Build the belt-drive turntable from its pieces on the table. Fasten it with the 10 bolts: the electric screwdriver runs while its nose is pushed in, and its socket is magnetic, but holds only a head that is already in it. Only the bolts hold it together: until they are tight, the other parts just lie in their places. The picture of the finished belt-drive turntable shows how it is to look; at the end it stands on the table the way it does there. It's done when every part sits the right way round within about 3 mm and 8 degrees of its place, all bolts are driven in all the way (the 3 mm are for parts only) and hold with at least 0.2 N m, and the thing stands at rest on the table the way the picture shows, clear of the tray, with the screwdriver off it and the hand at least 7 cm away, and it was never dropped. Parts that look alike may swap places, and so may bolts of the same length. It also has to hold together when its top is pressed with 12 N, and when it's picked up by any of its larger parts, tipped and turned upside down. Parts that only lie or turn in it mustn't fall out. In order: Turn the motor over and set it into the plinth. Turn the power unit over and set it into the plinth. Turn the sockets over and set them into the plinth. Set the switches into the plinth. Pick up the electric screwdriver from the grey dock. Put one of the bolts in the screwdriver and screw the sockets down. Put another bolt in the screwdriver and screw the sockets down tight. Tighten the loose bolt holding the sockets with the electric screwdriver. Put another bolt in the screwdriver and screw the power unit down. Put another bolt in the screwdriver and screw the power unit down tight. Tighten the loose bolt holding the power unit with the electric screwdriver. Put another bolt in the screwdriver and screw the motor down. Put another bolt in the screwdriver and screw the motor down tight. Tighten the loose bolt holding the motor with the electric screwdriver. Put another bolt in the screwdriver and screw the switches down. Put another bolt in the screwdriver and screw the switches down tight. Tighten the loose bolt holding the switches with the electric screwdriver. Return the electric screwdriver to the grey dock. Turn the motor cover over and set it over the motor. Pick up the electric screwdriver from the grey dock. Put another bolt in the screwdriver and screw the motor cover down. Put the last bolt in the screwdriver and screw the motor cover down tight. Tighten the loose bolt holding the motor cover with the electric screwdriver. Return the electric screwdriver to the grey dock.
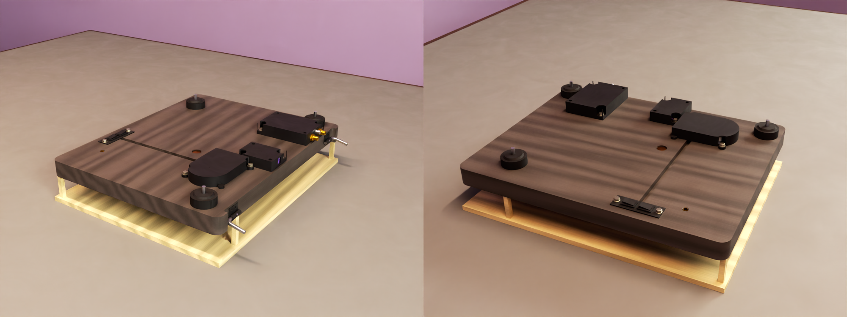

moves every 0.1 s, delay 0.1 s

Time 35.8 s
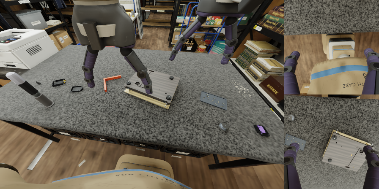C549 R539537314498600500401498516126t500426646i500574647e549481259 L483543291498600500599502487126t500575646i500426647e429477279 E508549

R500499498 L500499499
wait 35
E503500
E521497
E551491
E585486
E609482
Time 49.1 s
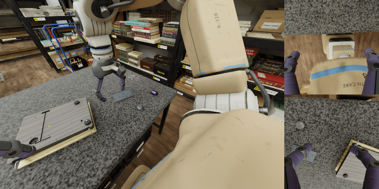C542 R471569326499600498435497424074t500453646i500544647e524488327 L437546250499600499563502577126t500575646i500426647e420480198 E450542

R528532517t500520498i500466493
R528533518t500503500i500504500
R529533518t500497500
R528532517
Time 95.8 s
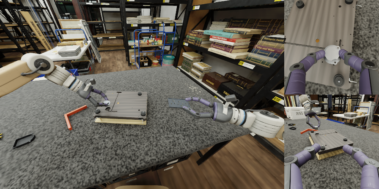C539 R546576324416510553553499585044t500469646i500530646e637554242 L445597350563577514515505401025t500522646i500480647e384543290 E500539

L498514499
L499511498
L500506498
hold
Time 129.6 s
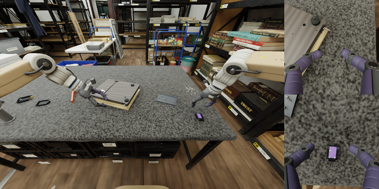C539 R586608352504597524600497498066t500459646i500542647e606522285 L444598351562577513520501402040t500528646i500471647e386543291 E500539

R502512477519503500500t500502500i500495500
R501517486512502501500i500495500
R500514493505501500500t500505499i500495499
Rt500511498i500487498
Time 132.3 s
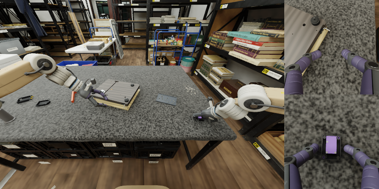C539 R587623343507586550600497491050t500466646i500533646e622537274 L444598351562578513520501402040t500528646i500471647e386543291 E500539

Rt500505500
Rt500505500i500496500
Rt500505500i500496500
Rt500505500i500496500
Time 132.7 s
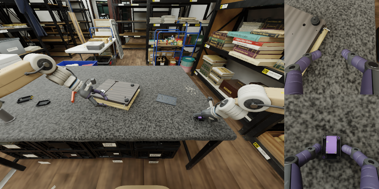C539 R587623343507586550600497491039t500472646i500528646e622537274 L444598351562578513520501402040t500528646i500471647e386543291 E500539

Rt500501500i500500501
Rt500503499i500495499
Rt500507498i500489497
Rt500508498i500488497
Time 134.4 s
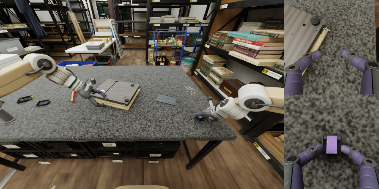C539 R587622343507586550600497491032t500475646i500524646e622536274 L444598351562578513520501402040t500528646i500471647e386543291 E500539

R499475499
R500468499t500520493
R500468499500500500500
R499474499
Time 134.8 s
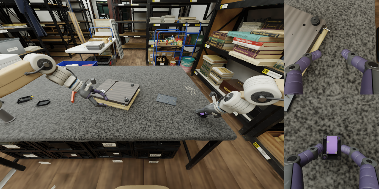C539 R587612343507586550600497491032t500476646i500525646e622532273 L444598351562578513520501402040t500528646i500471647e386543291 E500539

R499484499
hold
hold
hold
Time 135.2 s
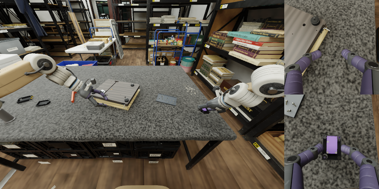C539 R587605343506586550600497491032t500476646i500524646e623529272 L444598351562578513520501402040t500528646i500471647e386543291 E500539

R500498499
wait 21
Ri500470488
hold
hold
hold
hold
hold
hold
hold
hold
hold
hold
hold
hold
hold
hold
hold
hold
hold
hold
hold
R497498499500501502500 L501498498502501500500t500511500i500490500
R492496499499503506500 L503496498504504500500
R484494499498506510500 L505494497507508501500e499495499
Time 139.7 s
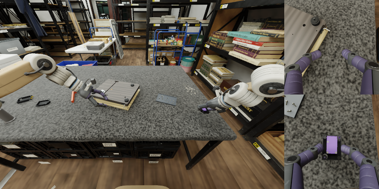C539 R586605343506587550600499491032t500476646i500524646e622529272 L444598351562577514519502402045t500531646i500470647e386543291 E500539

R476493500498509514500e495498505 L508493496511511502500i500496500
R469491501497511519500 L509492495514514502500
R464489501496512522500 L511489494516516501500
R463491499495514524500 L512491494517518501500
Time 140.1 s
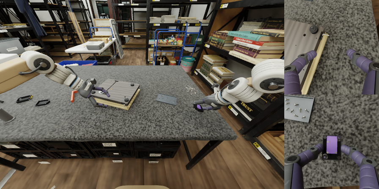C539 R576602344493588547596519478032t500476646i500524646e621528273 L447595351563576516503518402061t500539646i500462647e384540289 E500539

R463489499494514524500 L513489495518518501500
R463489499493513524500 L513489495518517500500e498505498
R462489498492513524500 L512489495518518498500
R463489498491512523500 L512490495517518496500
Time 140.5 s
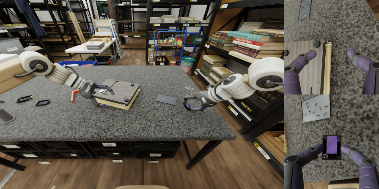C539 R561598344474586544580544459032t500476646i500524646e620530275 L452591350565573518480540410061t500539646i500461647e382541288 E500539

R464490498490511523500 L512491495516517495500
R463489498488511523500 L512490495517518494500
R464489497487511523500 L512490495517518493500
R465490497487510522500 L512490495515517492500
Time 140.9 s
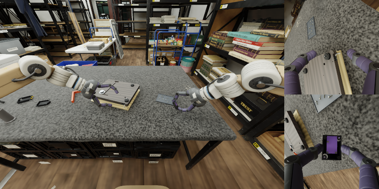C539 R544595344452579538551560438032t500476646i500524646e619534278 L458588348574565517462563432061t500539646i500461647e380544286 E500539

R465490496486509522500 L512489496515517491500
R465491496484508522500 L512490496514518490500
R465491496483507522500 L513490496514518489500
R466491496484507521500t500519493e491515509 L513490496513517488500
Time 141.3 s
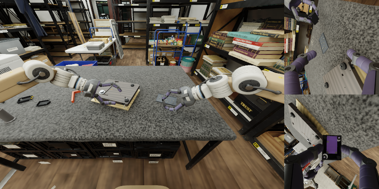C539 R526590344431566530516555418032t500476646i500524646e616541281 L465583347587549507456583464061t500539646i500461647e381546287 E500539

R467490495483506520500 L512491496512517488500
R467490494481505520500 L513491496512517487500
R468490494480504520500 L515492495512517488500
R471491495482503519500 L518495495509513491500
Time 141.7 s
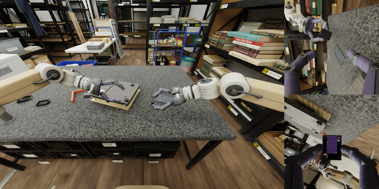C539 R511586342415549522494532405032t500476646i500524646e612547284 L471578345594532491467594492061t500539646i500461647e387547292 E500539

R475492495484503517500 L522499495504506495500
R480493495487502513500 L521503494501502498500
R485494496491502510500 L516503495501501499500
R492496497495501506500 L509500497
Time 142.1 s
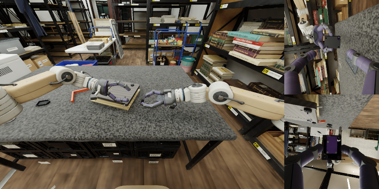C539 R499582340406531515485505401032t500476646i500524646e607556287 L480577343595525481476597503061t500539646i500461647e394548295 E500539

R497498498 L504500498
hold
L500499498
hold
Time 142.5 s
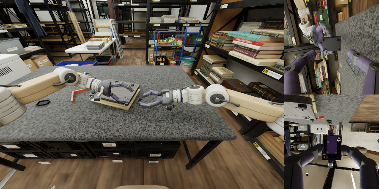C539 R497582339405526515484499401032t500476646i500524646e606558287 L482578342595524481476597504061t500539646i500461647e395549296 E500539

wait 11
Ri500470487 L502499498
L504500497
L507501497499500500500
L509501497
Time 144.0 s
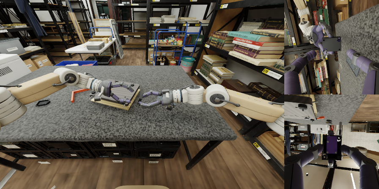C539 R497582339405526515484499401032t500476646i500524646e607558287 L483578342595524481476597504061t500539646i500461647e395550296 E500539

L510501497
L509501496500500501500
L507500496
L505500497
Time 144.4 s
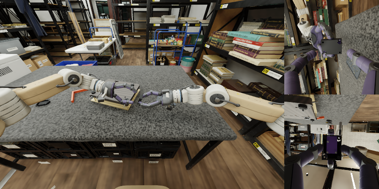C539 R497582339405526515484499401032t500476646i500524646e606558287 L487579341595525481476597503061t500539646i500461647e397551296 E500539

L503500498
hold
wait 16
L501499498
L505500497
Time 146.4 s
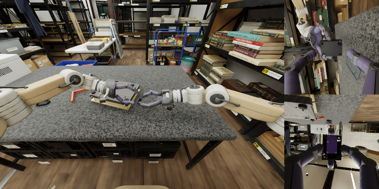C539 R497582339405526515484499401032t500476646i500524646e606558287 L488580341595525481475597503061t500539646i500461647e398551297 E500539

L510501496
L512502496500499499500
L511501496
L506500497
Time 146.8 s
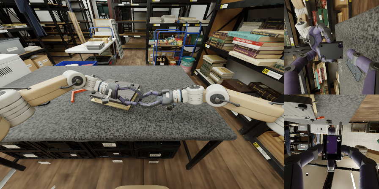C539 R497582339405526515484499401032t500476646i500524646e606558287 L492581340595524481476597503061t500539646i500461647e399553297 E500539

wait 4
Lt500499500i500501500
Lt500495500i500505500
hold
Lt500495500i500505500
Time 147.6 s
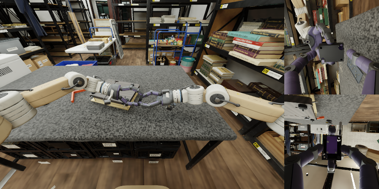C539 R497582339405526515484499401032t500476646i500524646e606558287 L493581340595524481476597503058t500538646i500462647e399554297 E500539

Lt500495500i500505500
Lt500495500i500505500
Lt500495500i500505500
Lt500499500i500503500
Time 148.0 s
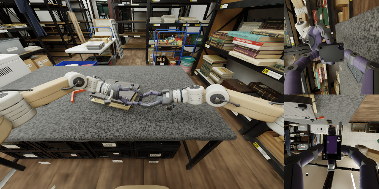C539 R497582339405526515484499401032t500476646i500524646e606558287 L493581340595524481476597503048t500532646i500468647e399554297 E500539

Lt500496499i500508498
Lt500492498i500513497
Li500512497
Lt500491498i500512497
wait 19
Lt500490498i500513497
Lt500484496i500522494
Lt500479493i500529490
Li500530490
Lt500479494
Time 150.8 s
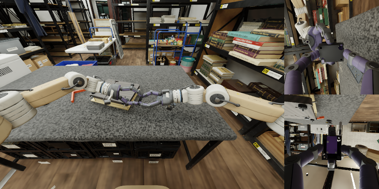C539 R497582339405526515484499401032t500476646i500524646e606558287 L493581340595524481476597503044t500530646i500470646e399554297 E500539

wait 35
Lt500479493
hold
Rt500513496i500480493
Rt500503499i500495499
Rt500498500i500501500
Rt500497500i500503500
Rt500494500i500506500
Rt500491500i500509500
Rt500493500i500506500
